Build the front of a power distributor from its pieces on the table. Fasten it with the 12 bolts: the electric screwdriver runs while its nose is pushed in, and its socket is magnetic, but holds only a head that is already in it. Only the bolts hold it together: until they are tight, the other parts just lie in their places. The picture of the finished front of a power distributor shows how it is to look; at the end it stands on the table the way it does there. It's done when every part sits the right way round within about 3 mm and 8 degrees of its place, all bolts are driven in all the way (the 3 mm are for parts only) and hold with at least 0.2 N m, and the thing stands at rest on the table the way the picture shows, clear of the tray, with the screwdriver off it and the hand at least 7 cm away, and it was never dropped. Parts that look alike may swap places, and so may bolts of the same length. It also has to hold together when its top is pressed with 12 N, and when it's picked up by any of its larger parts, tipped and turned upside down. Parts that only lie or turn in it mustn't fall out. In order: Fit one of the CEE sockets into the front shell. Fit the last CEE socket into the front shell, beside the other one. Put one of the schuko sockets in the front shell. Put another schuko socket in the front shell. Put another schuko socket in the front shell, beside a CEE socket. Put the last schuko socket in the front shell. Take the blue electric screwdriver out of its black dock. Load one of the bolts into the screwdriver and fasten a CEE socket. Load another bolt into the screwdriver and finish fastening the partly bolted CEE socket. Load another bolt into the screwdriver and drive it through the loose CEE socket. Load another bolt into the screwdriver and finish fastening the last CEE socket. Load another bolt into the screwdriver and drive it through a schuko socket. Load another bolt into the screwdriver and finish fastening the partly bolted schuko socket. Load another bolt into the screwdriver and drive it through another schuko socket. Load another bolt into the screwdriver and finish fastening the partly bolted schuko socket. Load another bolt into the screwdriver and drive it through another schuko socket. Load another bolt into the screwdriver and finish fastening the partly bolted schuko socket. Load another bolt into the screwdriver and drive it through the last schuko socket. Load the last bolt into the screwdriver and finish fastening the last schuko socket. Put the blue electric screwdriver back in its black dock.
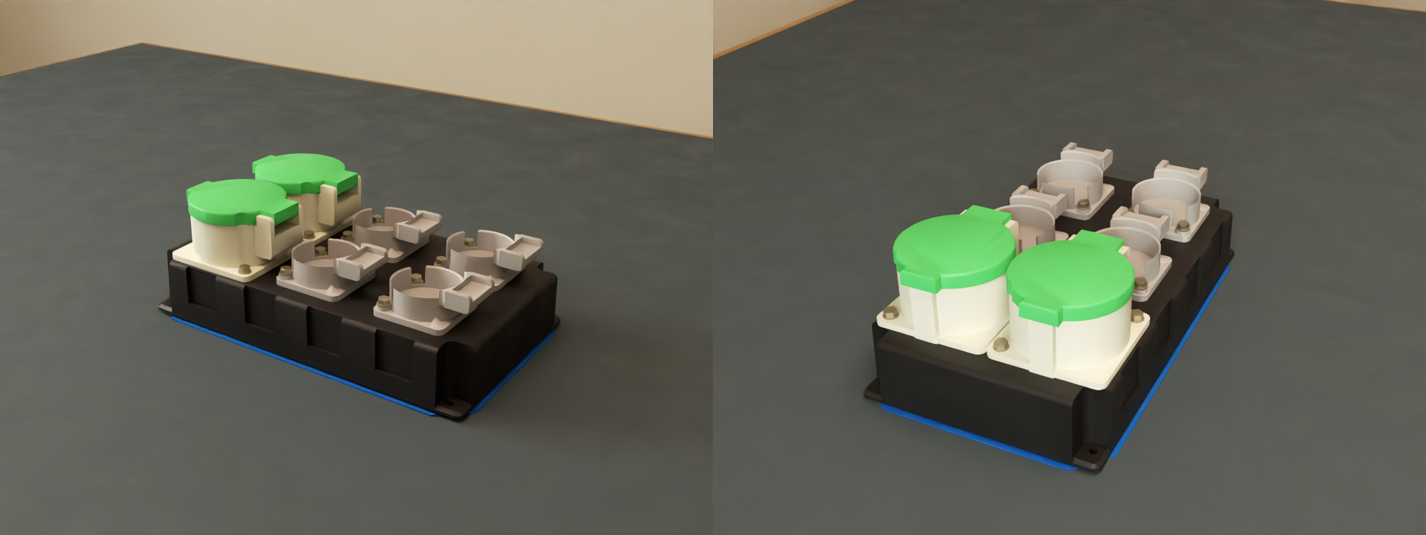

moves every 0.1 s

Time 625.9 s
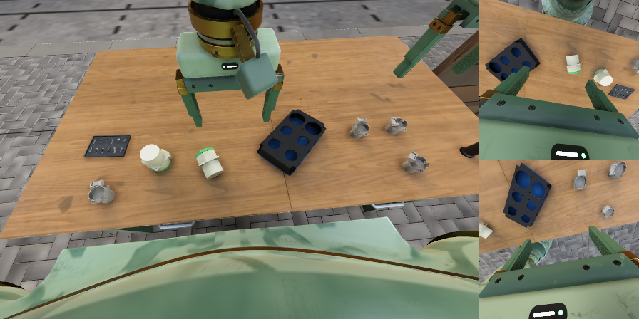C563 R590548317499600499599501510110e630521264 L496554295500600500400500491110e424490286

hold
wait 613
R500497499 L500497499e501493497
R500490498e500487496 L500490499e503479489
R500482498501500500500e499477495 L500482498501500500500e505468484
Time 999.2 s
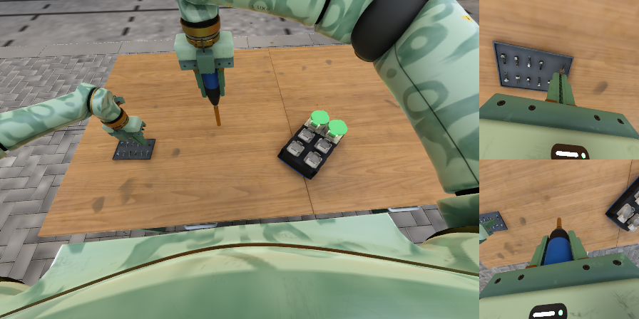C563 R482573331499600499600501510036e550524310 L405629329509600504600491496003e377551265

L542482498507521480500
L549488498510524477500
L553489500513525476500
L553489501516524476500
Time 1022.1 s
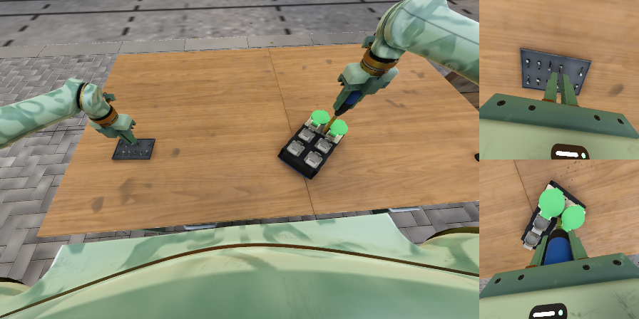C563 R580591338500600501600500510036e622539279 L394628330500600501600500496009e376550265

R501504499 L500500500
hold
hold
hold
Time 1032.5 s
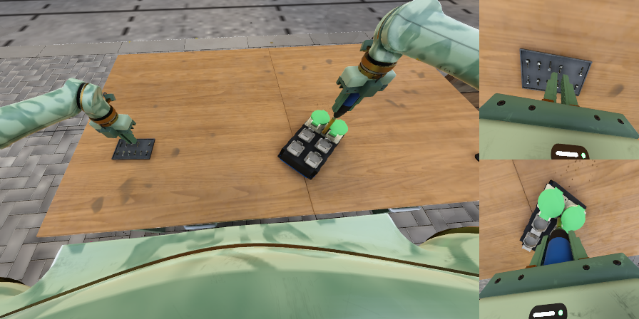C563 R581593338500600501600500510036e622539279 L394628330500600501600500496009e376550265

R500505500
R500506500
hold
hold
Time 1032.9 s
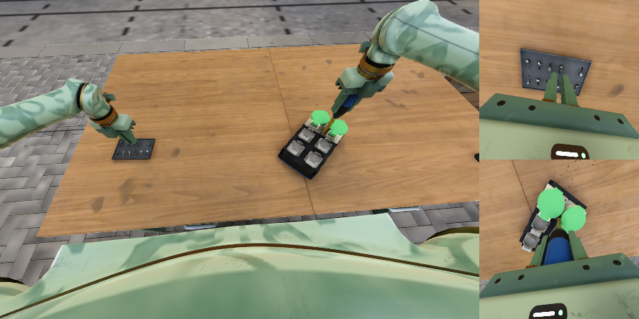C563 R581594338500600501600500510036e622540279 L394628330500600501600500496009e376550265

hold
hold
R500504499
R500505499
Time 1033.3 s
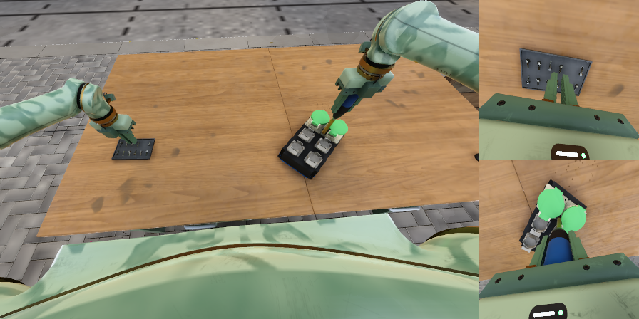C563 R581594338500600501600500510036e622540279 L394628330500600501600500496009e376550265

hold
hold
R501505500
hold
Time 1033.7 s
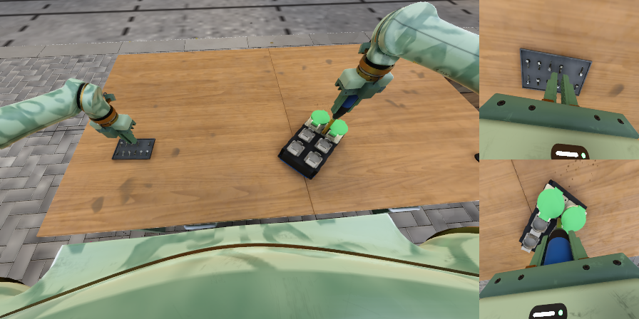C563 R581595338500600501600500510036e622540279 L394628330500600501600500496009e377550265

hold
hold
R500504499
R500505499
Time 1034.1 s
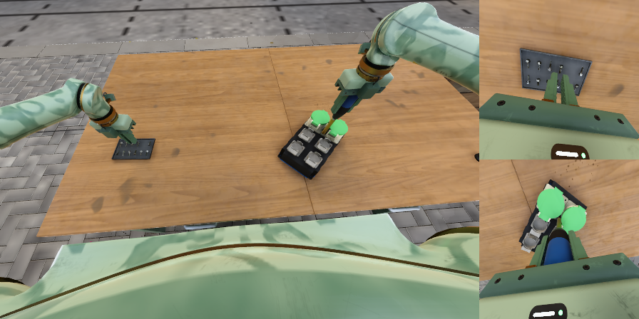C563 R581595338500600501600500510036e622540279 L394628330500600501600500496009e376550265

hold
hold
hold
R500505500
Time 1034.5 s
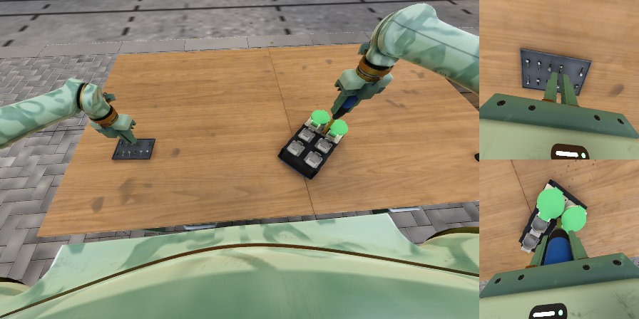C563 R581595338500600501600500510036e622540279 L394628330500600501600500496009e376550265

hold
hold
hold
hold
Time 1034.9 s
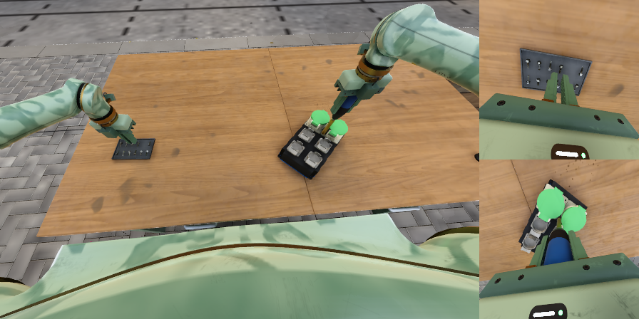C563 R581596338500600501600500510036e622540279 L394628330500600501600500496009e376550265

R500505499
hold
L500502500
L500505500
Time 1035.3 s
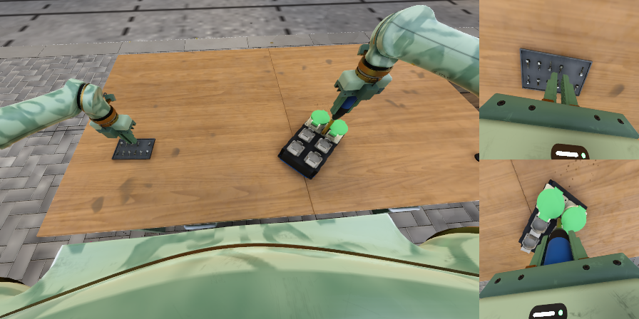C563 R581596338500600501600500510036e622540279 L394629330500600501600500496009e376550265

R500505500 L501509499
L501513499499499500500
L501514499
L502510499500499500500
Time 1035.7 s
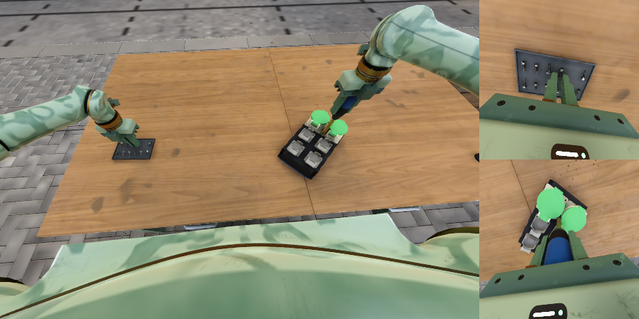C563 R581596338500600501600500510036e622541279 L394634329500600500600500497009e378552266

L501506499
L500505500
hold
hold
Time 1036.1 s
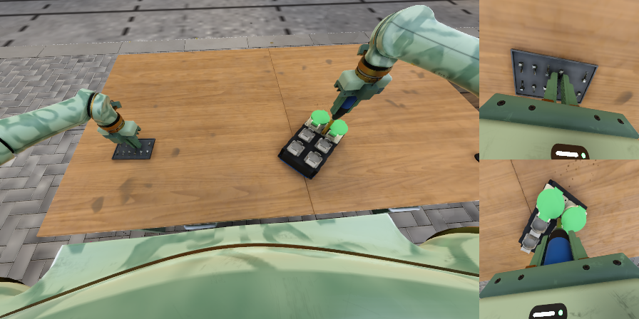C563 R581596338500600501600499510036e622541279 L394636329500600500600500497009e378553266

L500500500500500500491
hold
hold
hold
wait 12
